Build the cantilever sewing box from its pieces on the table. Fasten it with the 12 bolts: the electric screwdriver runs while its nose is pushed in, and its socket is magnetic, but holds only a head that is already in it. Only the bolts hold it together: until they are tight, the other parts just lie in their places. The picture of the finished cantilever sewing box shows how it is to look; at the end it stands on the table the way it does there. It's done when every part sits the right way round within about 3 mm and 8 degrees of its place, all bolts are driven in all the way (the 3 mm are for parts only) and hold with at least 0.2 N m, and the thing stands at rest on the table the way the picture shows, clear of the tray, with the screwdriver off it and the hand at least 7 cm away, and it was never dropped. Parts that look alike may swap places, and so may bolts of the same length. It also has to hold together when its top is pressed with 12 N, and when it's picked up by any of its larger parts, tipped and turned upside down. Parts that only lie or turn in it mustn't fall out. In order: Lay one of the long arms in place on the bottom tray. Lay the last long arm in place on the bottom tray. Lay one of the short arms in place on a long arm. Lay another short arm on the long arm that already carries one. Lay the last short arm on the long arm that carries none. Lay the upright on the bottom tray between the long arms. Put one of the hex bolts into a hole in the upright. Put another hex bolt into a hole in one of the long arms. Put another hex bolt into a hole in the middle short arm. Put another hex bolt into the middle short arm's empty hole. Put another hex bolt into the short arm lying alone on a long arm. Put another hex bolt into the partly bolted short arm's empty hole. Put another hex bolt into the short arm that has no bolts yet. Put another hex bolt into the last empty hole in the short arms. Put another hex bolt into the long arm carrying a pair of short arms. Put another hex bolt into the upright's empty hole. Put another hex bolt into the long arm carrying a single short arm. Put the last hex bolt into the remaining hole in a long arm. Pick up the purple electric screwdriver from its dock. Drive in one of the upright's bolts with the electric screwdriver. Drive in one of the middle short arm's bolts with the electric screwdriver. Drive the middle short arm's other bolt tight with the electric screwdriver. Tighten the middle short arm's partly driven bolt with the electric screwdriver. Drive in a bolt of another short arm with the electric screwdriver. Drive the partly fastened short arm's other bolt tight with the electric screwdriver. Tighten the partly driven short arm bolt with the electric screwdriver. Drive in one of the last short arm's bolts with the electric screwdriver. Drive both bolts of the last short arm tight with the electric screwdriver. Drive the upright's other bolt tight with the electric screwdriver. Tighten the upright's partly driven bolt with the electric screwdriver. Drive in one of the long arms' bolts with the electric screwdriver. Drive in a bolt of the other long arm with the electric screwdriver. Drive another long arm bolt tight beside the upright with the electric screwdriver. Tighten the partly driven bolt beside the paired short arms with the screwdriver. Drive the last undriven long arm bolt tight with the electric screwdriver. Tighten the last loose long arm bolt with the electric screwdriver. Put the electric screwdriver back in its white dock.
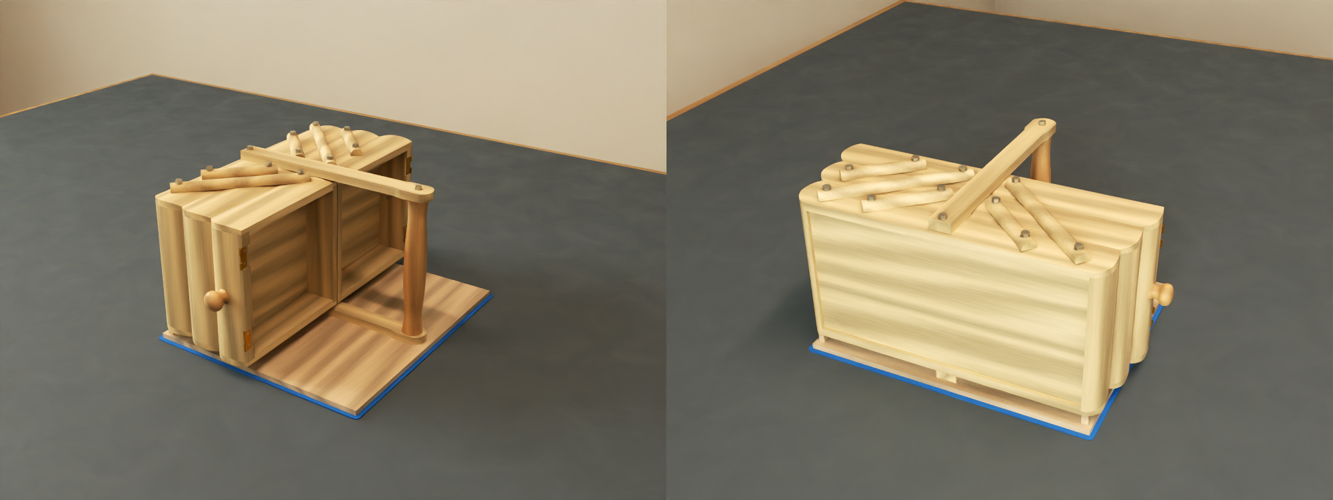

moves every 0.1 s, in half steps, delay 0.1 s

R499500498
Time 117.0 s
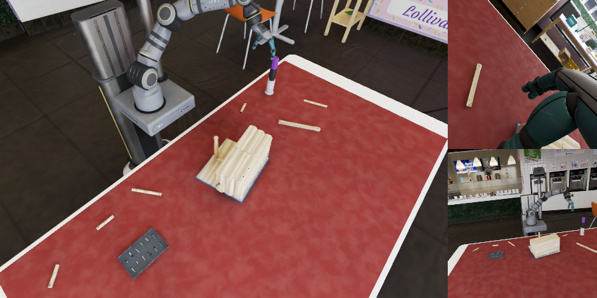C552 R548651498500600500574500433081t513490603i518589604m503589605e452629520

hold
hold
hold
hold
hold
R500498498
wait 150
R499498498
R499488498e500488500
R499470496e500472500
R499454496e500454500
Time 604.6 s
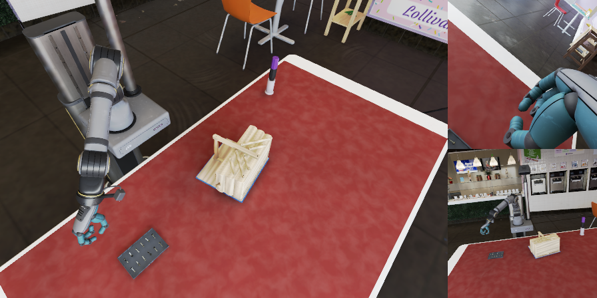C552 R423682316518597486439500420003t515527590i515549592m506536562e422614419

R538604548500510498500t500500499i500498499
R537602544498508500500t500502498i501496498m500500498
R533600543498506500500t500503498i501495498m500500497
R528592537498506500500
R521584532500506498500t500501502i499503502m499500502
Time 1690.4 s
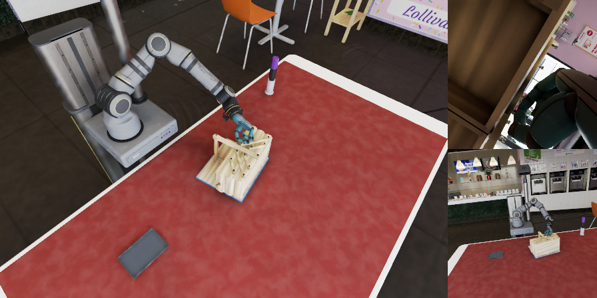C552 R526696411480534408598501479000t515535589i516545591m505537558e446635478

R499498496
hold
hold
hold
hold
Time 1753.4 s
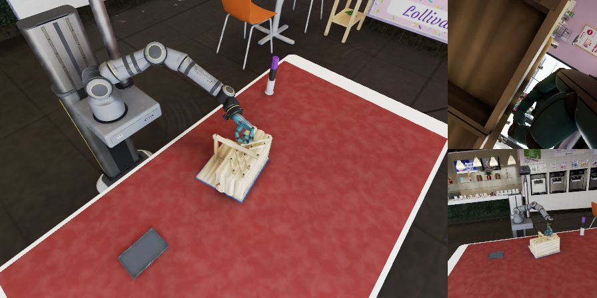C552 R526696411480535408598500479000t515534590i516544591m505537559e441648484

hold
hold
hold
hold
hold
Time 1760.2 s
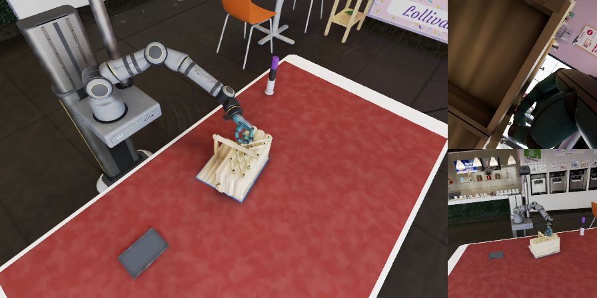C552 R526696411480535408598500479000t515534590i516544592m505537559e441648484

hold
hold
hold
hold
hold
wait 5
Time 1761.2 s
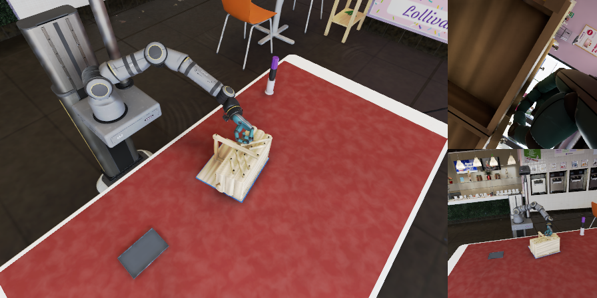C552 R526696411480535408598500479000t515534590i516544591m505537559e441648484

hold
hold
hold
hold
hold
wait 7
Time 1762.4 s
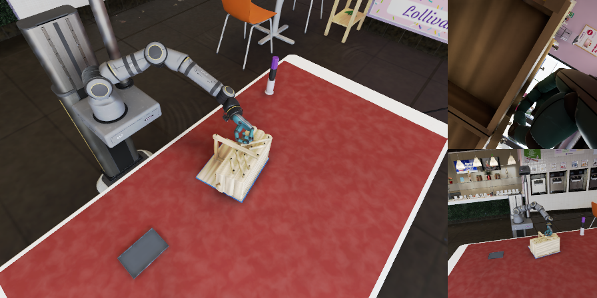C552 R526696411480535408598500479000t515534590i516544591m505537559e441648484

hold
hold
hold
hold
hold
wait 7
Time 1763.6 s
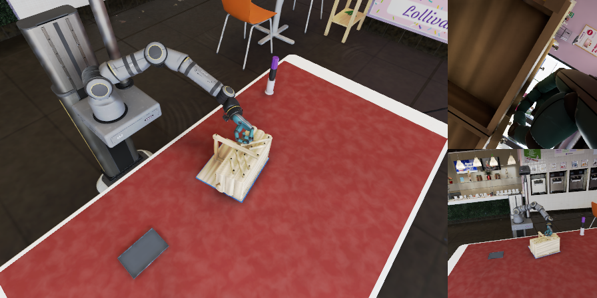C552 R526696411480535408598500479000t515534590i516544591m505537559e441648484

Rt500499500i500501500
hold
Rt500497500i500503500
Rt500495500i499506500m500500501
Rt500496500m500500502
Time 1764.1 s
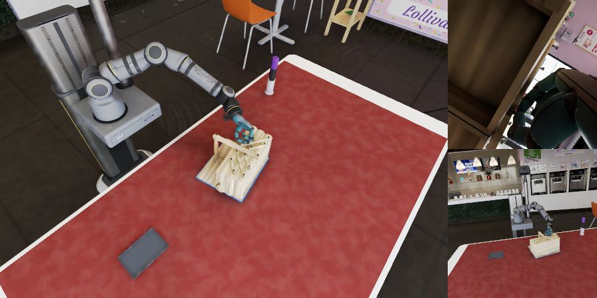C552 R526696411480535408598500479000t515532590i516546591m505537559e441648484

Rm500500503
hold
Rm500500502
hold
hold
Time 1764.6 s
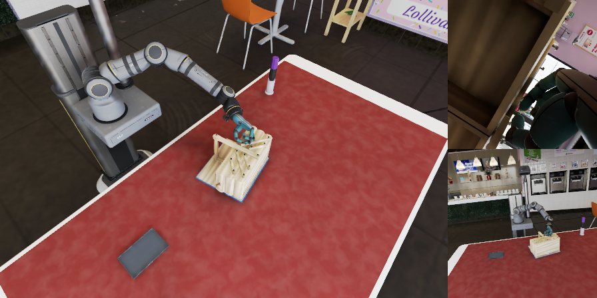C552 R526696411480535408598500479002t515529590i515551591m505536562e441648484

hold
hold
hold
hold
hold
hold
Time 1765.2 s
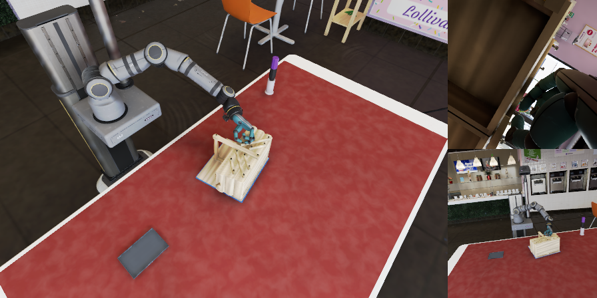C552 R526696411480535408598500479002t515528590i515551591m505536562e441648484

hold
hold
hold
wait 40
R500498502
R502492511
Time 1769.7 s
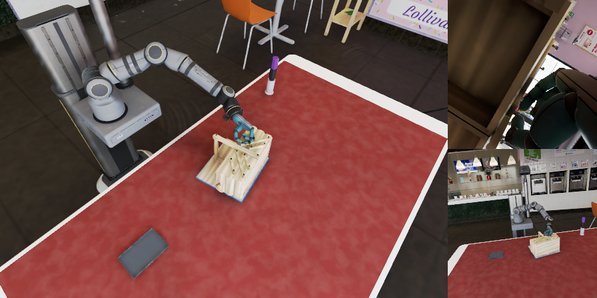C552 R526696411480535408598500479002t515528590i515551591m505536562e441648484

R504480519
R505460522
R504438519504504499500
R495416505522514495500
R481400491542526487500
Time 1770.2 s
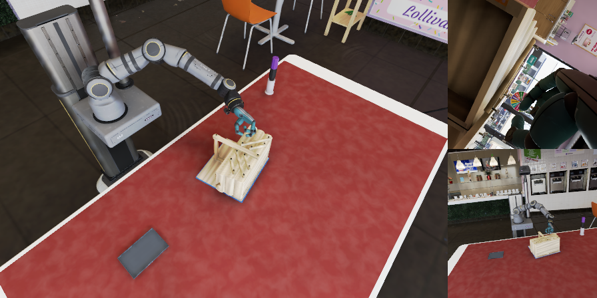C552 R527689415479536409597500478002t515528590i515551591m505536562e440644484

R470396480558536481500
R462398479564540474500
R460406478565542470500
R460416478561542467500
R461434481555538468500
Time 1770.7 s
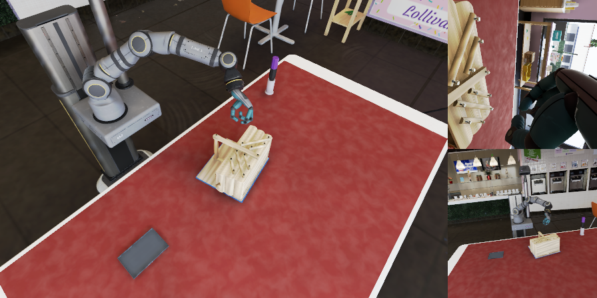C552 R520668413468575442587499451002t515528590i515551591m505536562e435628471

R467456482546532470500
R477480486533526475500
R484498490523518483500
R493506494512510491500
hold
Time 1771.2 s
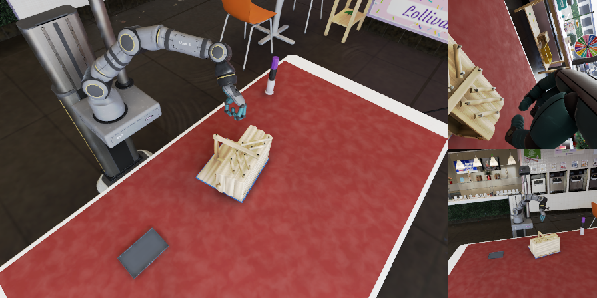C552 R514662411476593473575500433002t515528590i515551591m505536562e430621463

hold
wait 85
Rt500500501i500500501
Rt500496505i499505506m500500505
Rt500485512i499517513m499503519
Rt500472514i500530513m498522537
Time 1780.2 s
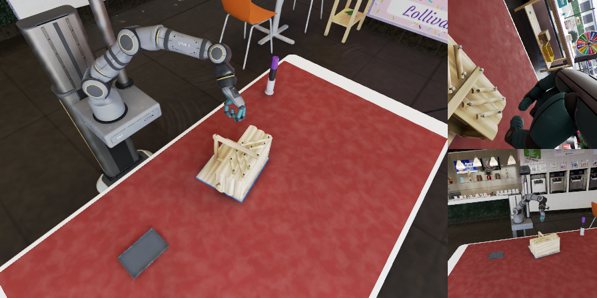C552 R514662411477594475574500433006t515527593i514553595m505536565e429621463

Rt500467509i503532506m498542537
Rt499474502i504520500m499550524
Rt498486499i503510498m500531508
Rt498494498m500518500
hold
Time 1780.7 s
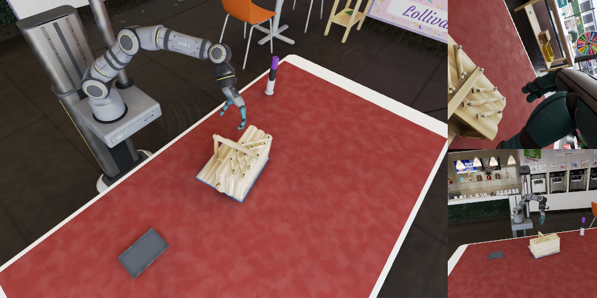C552 R514662411477594475574500433081t513491604i517589604m503584606e429621463

hold
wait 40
R498496501498498501500
R499486514493492504500
R498482534488484509500t500504502i500498501m500496500
R497492565480476516500
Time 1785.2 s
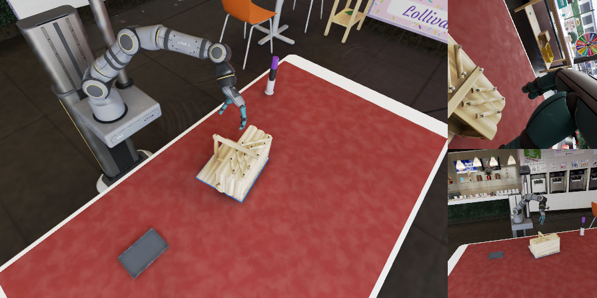C552 R514662411476593473575500434081t512489603i517588604m503589605e429621464

R495512591470468522500
R492530611463464524500i500499500
R490540621462462522500
R489550625460460519500
R489556623461462517500
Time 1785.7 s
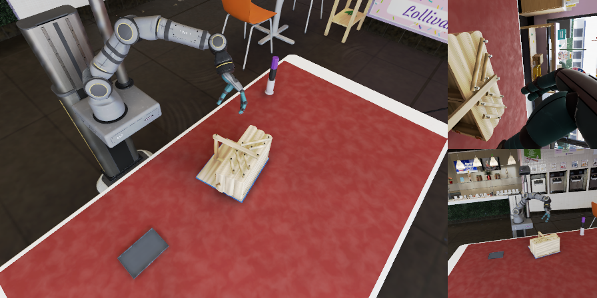C552 R513664431473580447589500454080t512493604i517586605m503586605e424618476

R490562619461462516500e479518579
R491566615460464511500
R490570613459464509500
R490574613459464507500
R490576613460462505500
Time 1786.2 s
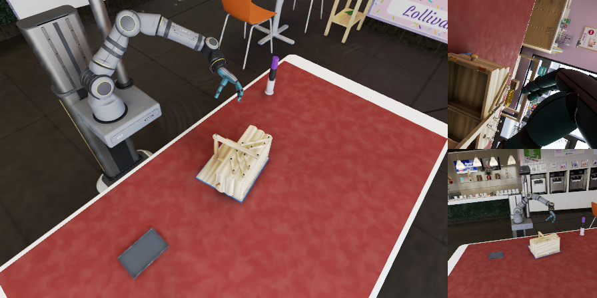C552 R512677458486556418598499482080t512493604i517586605m503586605e418621494

R490580611458462502500
R491584607457460500500
R493586597456462496500
R496580579458462494500
R499570555463466493500
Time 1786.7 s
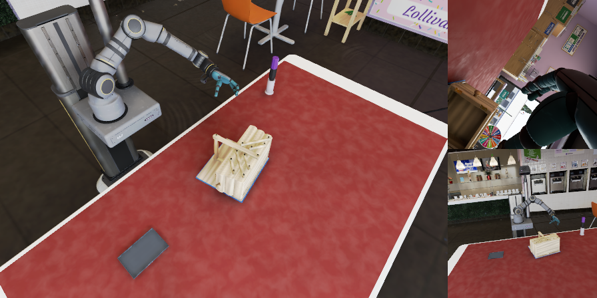C552 R510695482512525404599500512080t512493604i517586605m503585605e414637512

R502556525475474494500
R505540503484484496500
R504520493492492498500
hold
R501500496
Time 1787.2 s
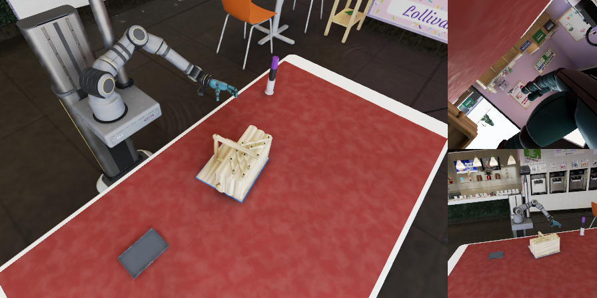C552 R512706489530505405595500530080t512493604i517586605m503585605e412651519

hold
R500500498
hold
B500501500
B500507500
B500518500
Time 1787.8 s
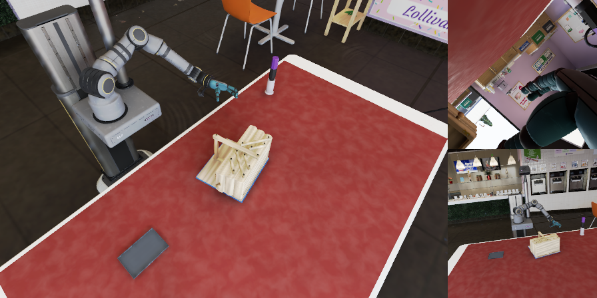C552 R512706489531505405595500531080t512493604i517586605m503585605e412651520

B500531500
B500541500
B500550500
B500558500
B500564500
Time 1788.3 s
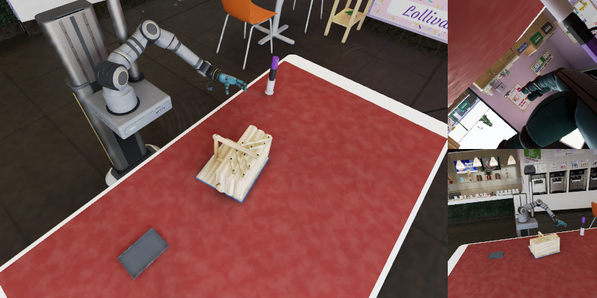C552 R525706504531505405595500531080t512493604i517586605m503585605e423651532

B500567500
B500569500
B500569500
B500566500
B500560500
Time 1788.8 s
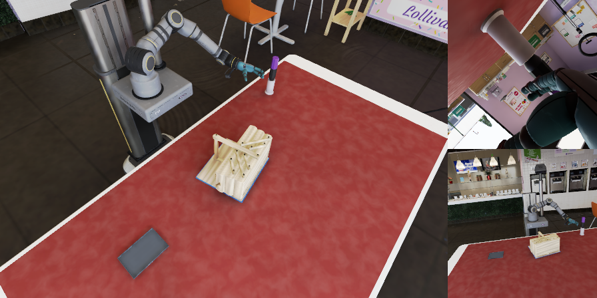C552 R549706530531505405595501531080t512493604i517586605m503585605e447651558

B500553500
B501545500
B501535500
B500524500
B499512500
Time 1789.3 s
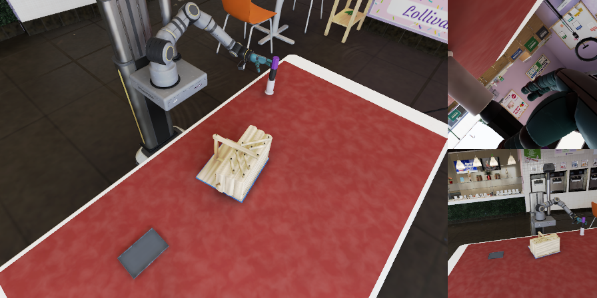C552 R565706548531505405595501531079t512493604i517586605m503585605e464651577

hold
hold
hold
hold
hold
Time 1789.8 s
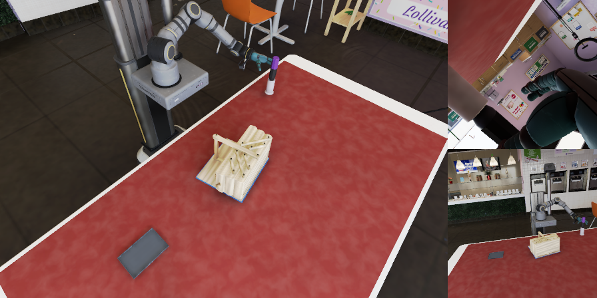C552 R566706549531505405595500531079t512493604i517586605m503585605e466651579

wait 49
R501500494
R505500481
R511500463
R517500446
R519502439
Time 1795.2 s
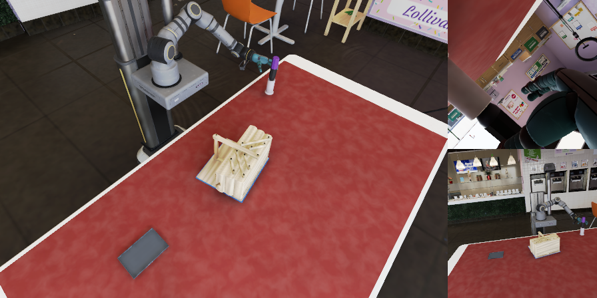C552 R567706545531505405595501531079t512493604i517586605m503585605e467651579

R520502433
R522500433
R522500433
R521502437502500500500
R517502446
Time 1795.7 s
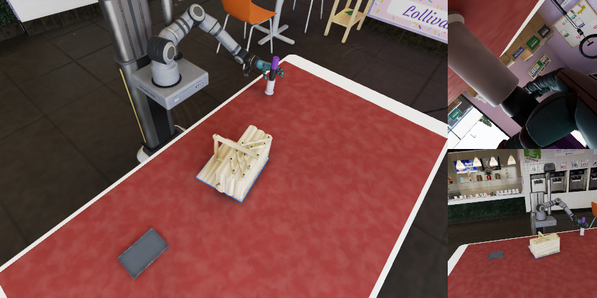C552 R572707531531505405595501531079t512493604i517586605m503585605e471653577

R514500460
R507500477
R503500488
hold
hold
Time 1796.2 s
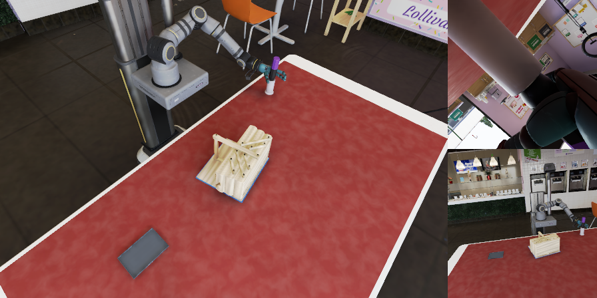C552 R574707525531505405595501531079t512493604i517586605m503585605e474655575

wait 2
Ri500498501
Rt503509502i501480501m500492500
Rt509524501i500455489m501467491
Rt513544493i500449463m501453471
Rt512549485i500471450m501458456
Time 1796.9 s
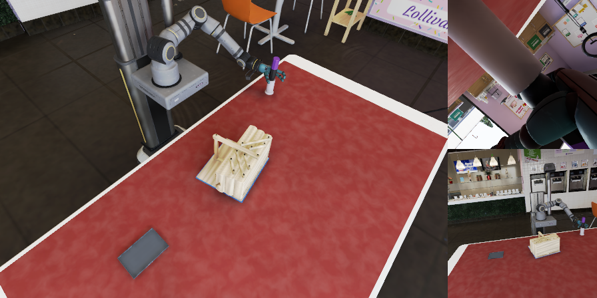C552 R574707524531506405595501531056t515501606i518565606m503574604e474655575

Rt507538482i500492462m500479458
Rt504522485i500503480m500494477
Rt502511490
Rt502506494i500504486m500500488
Rt501509493i500505485m501501487
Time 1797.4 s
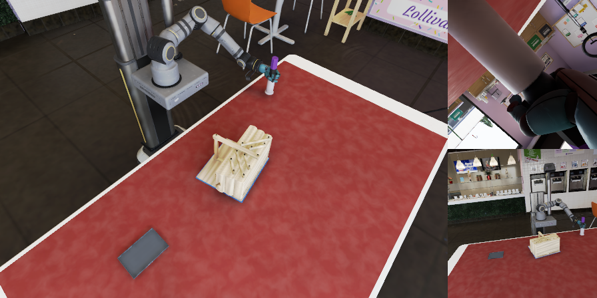C552 R574707524531505405595501531000t528548590i517532566m504533567e474655575

Rt499508494i500506484m501502486
Rt500507495i501508485m501503485
Ri501508483m500503484
Ri501508484m500504483
Rt500506496i500508483m500505483
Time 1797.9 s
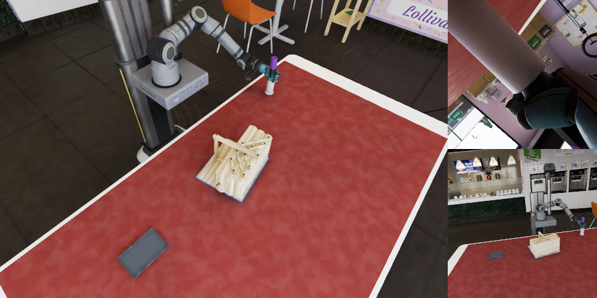C552 R574707524531505405595501531000t529552586i517531565m505531565e474655575

Rm500506483
Rt499507496i500508482m500506482
hold
Rt499507496i501507482m500506481
Rt499508496
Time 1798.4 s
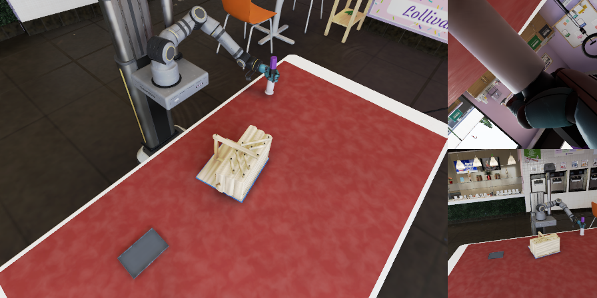C552 R574707524531505405595501531000t529553586i516530564m505530564e474655576

hold
Rm500506481
Rt498509495i500507481
Rt498509494
Rm500506480
Rt498510493i501507480
hold
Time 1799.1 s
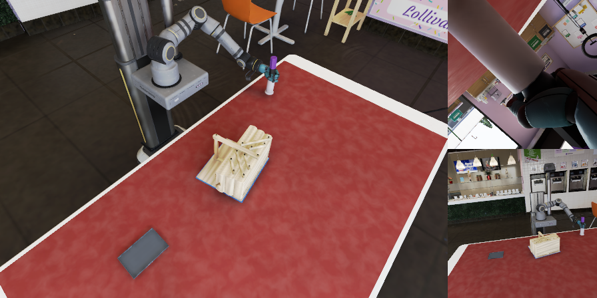C552 R574707524531505405595501531000t529553587i516530564m504530563e474655576

Rt499510493m501507480
Rt499511492m501507479
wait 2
Rt498511492i500507480m500507479
Rm500507478
Ri500507479
Rt498511492
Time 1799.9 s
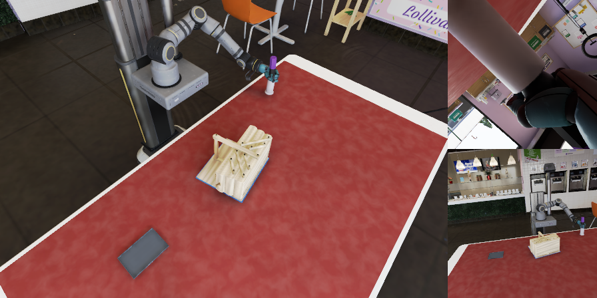C552 R574707524531505405595501531000t529554586i516530564m505529562e474655576

Rm500507478
Rt498512492
Ri501507478
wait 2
Rt498512491
hold
Ri500507478
hold
Rt497512491
hold
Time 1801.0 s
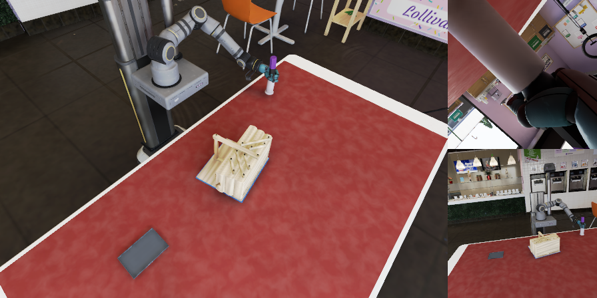C552 R574707524531506405595501531000t529554585i516529563m504528562e474655575

hold
hold
Rm501507478
hold
Rt498511492
hold
Ri501507478
hold
Rt498511493
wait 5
Rm500507478
hold
hold
Rt498511492
hold
hold
hold
hold
Rt498511493
R500490502
R500474500
R500452500
R500432498
R501424496
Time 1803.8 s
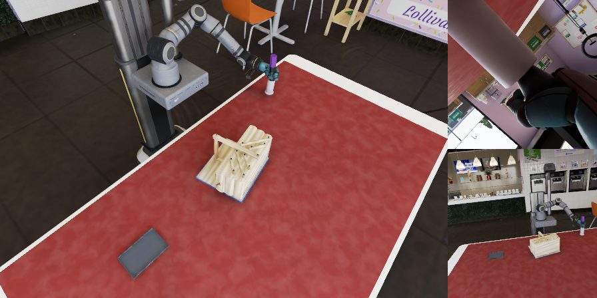C552 R574704524531505405595501531000t530554587i516529563m505528562e473652576

R499422496
R499422496
R501422496
R501428496
R500442498t497511493
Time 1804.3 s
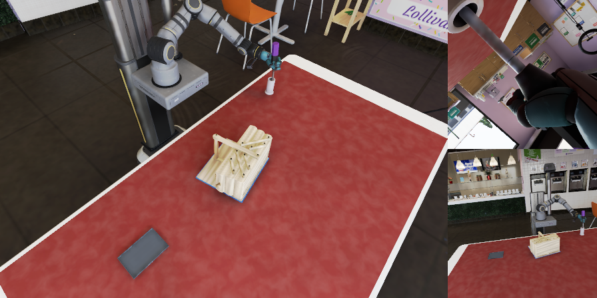C552 R574687524531505405595501531000t530554587i516529563m505528562e469641574

R499460498m500508479
hold
hold
hold
hold
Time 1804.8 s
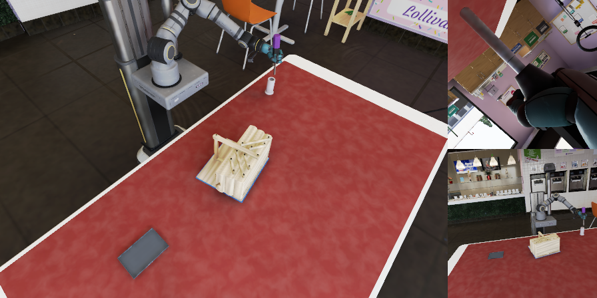C552 R574679524530505405595501531000t529554587i517529563m505528562e467636572

hold
hold
hold
hold
hold
Rt498511492i500508478
hold
hold
hold
hold
hold
hold
Rt498510493m500508480
hold
hold
hold
hold
Rt499510493
hold
hold
Rt498510494
hold
hold
hold
hold
hold
hold
hold
hold
hold
hold
hold
Rm500508481
hold
Ri501508479
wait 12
B504496500
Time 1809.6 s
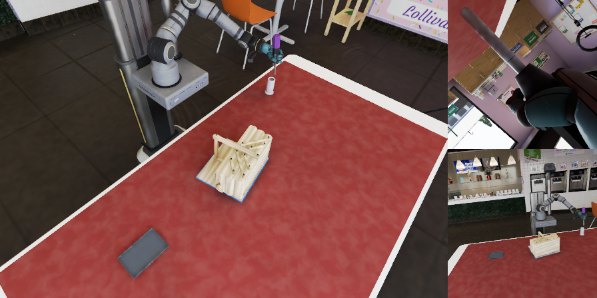C552 R574679524530505405595501531000t531554586i516529563m505528562e467636572

B511489500
B520480500
B527473500
R499498494 B534466500
B540461500
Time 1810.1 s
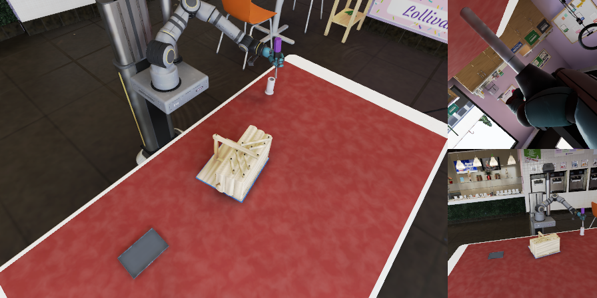C552 R575679514530505405595501530000t531554586i516529563m505528562e468636562

B544456501
B547453501
R499498498502500500500 B549451500
R500498498 B549452500
B548453500
